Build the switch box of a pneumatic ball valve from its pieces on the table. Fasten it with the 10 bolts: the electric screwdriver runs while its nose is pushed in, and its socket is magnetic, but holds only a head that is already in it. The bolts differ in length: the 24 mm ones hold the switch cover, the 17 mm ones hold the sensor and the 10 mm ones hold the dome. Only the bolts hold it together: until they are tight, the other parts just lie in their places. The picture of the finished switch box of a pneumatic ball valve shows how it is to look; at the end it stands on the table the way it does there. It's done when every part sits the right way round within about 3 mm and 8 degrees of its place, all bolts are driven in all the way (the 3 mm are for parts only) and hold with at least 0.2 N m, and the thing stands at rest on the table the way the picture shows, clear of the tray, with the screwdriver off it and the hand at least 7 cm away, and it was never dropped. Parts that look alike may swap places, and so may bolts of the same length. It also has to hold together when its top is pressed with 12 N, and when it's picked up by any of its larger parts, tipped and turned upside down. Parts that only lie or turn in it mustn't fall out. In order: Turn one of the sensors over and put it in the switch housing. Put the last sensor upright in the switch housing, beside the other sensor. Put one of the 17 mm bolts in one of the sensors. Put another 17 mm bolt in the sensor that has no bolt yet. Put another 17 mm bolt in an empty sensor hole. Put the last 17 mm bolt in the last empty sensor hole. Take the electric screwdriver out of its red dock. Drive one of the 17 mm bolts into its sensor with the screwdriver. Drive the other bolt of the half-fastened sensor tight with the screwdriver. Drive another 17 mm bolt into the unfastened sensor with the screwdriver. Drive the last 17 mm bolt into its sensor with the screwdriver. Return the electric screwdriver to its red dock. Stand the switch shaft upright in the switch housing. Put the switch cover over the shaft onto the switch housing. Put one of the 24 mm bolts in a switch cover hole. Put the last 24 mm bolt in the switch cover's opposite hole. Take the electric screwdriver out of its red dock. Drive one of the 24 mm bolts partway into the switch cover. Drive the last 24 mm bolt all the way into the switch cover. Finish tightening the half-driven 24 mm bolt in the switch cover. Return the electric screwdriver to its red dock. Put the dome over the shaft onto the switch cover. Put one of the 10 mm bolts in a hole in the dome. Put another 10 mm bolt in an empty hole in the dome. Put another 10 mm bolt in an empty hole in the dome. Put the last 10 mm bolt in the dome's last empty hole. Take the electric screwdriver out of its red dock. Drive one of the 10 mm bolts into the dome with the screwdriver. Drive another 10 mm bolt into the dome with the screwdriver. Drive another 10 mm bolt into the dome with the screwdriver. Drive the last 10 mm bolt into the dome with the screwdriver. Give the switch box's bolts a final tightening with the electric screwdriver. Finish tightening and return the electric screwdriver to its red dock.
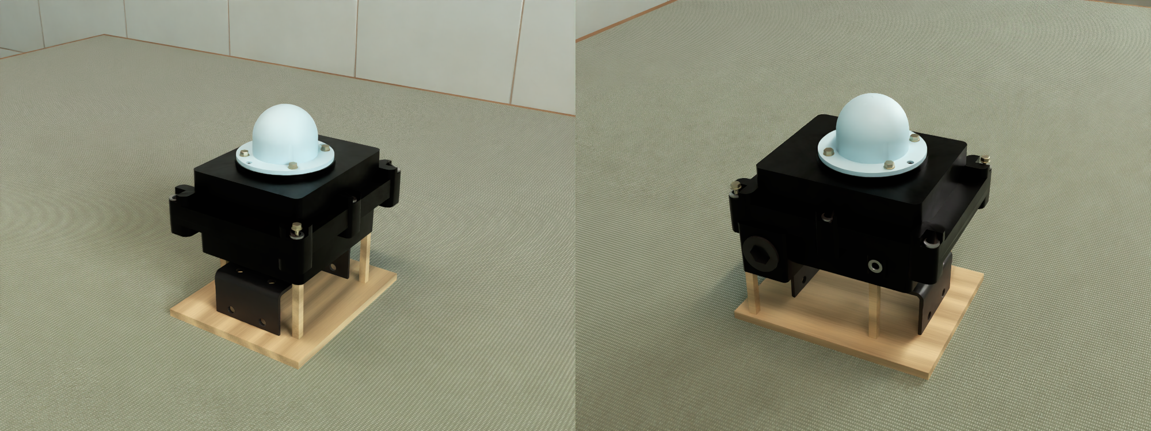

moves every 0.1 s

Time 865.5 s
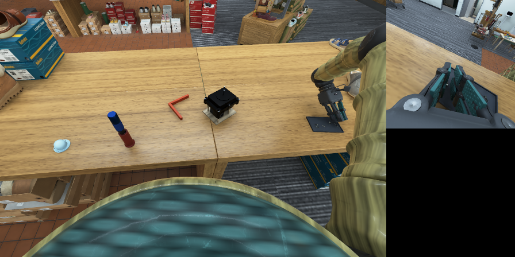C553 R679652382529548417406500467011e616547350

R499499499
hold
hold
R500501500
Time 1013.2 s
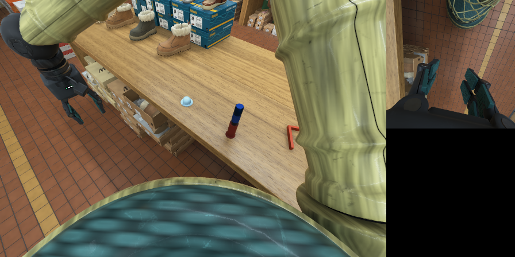C553 R413596344498600502424499435060e527493338

R518499513500504500500 B499500524
R519500513500504500500 B499500513
R521500513500505500500 B503500500
R526499515500506500500e524498504 B513500483
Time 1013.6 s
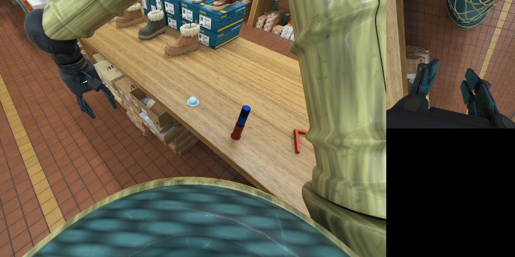C553 R422596350498600502420500440060e532491339

R531500519500507500500 B526499465
R534501522500507501500 B537499449
R533501518499507500500 B542498441
R524499511500505500500 B542498440
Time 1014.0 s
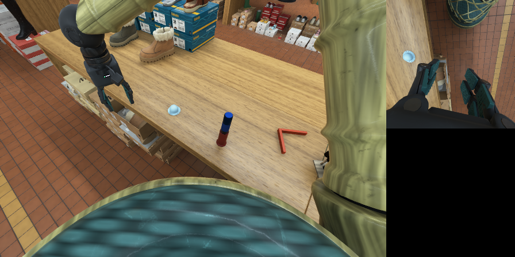C553 R435597357498600502414499449060e541490338

B537498449
R495499497500499500500 B526499465
R479500489500496499500 B513500484
R469499482501494499500
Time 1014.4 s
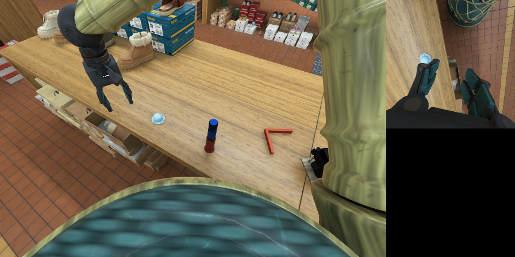C553 R433597356497600501415498448060e543490339

R471499482501494499500
R481500489500496500500
R492500496500498500500
R497500498
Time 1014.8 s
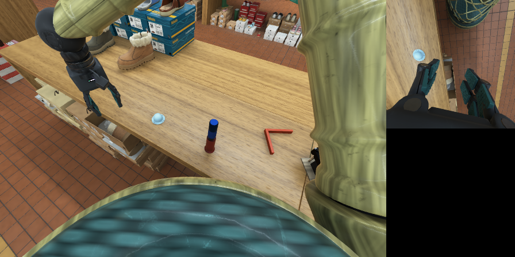C553 R425596352498600502418500442060e535491339

R498499498500499500500
R499500499
hold
hold
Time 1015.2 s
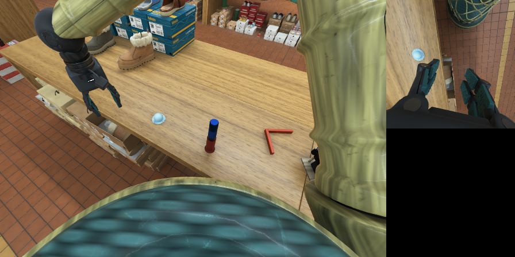C553 R424596352498600502419500442060e535491339

hold
hold
hold
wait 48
R501499501500500500505
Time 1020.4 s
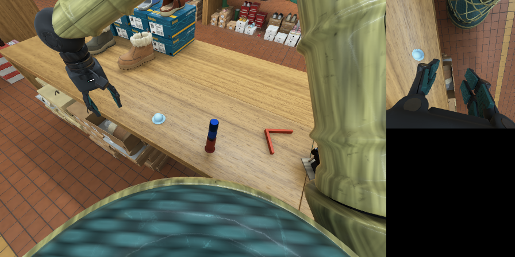C553 R424596352498600502419500442060e535491339

R506497506500499500500
R512495513500498500500
R519505520500497500497
R523520525499496499500
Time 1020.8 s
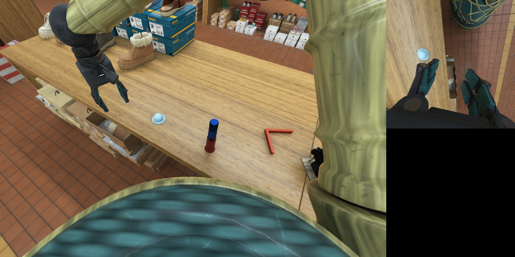C553 R430598358498600502421500439062e540492341

R523532526499496499500
R522536526500496500500
R522538524500496499500e513523517
R522538525500496499500
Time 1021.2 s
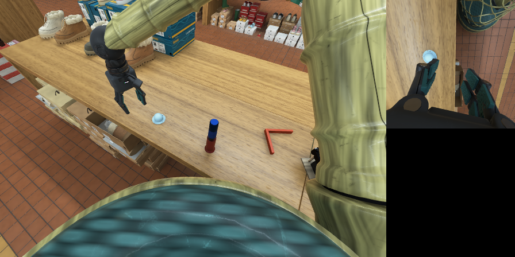C553 R440613369499600500425500434062e546501348

R522538525500496500500
R523538525500496500500
R524537524500496499500
R523536524500496499500
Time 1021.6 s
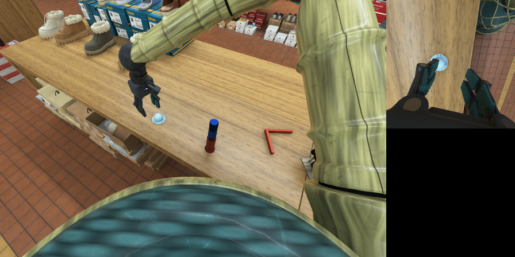C553 R450630380500600499429500429062e551512354

R519534523501497500500e510523511
R516531519501498500500
R510524512
R503517505500499499500
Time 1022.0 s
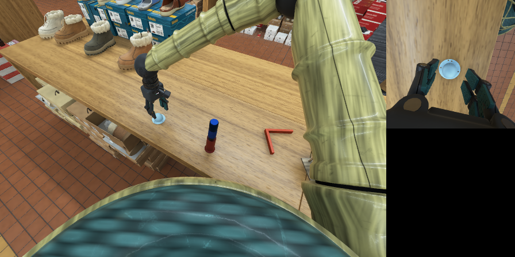C553 R456641387500600500431500428062e554520358

R499510500
hold
hold
hold
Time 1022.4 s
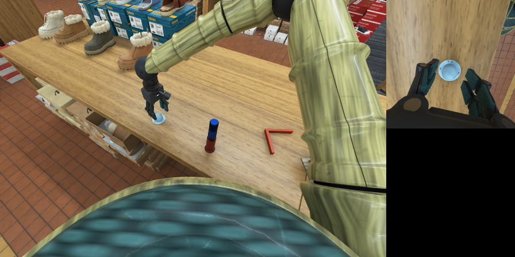C553 R456644387501600500432500427062e553522359

hold
hold
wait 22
R500505499
R500514499
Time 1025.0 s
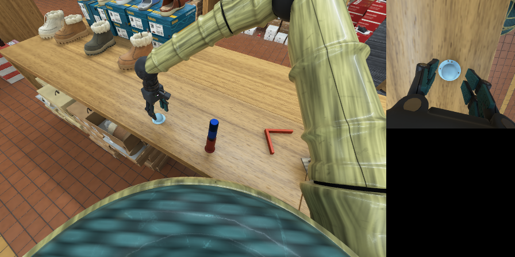C553 R456644387501600500431500427062e553522359

R500521499e497513505
R500522500
R500520500
R500517500
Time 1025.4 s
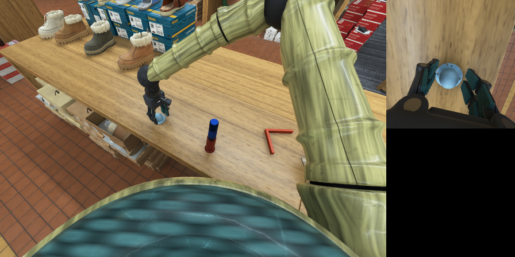C553 R456653387501600499432500427062e551527361

R500511501
R500505501
R500501500
hold
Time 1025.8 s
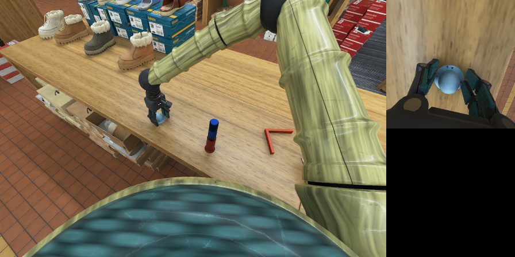C553 R456657387501600500431500427062e550529362

hold
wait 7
R500500500500500500468
hold
hold
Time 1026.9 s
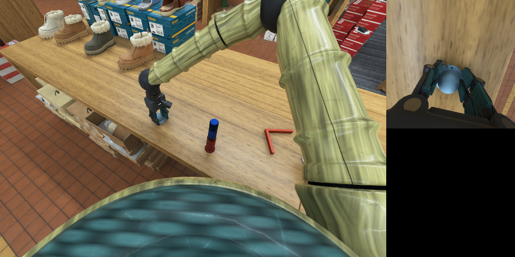C553 R456656387501600500431500427045e550529362

hold
hold
R500494499
R499486499
R499482499
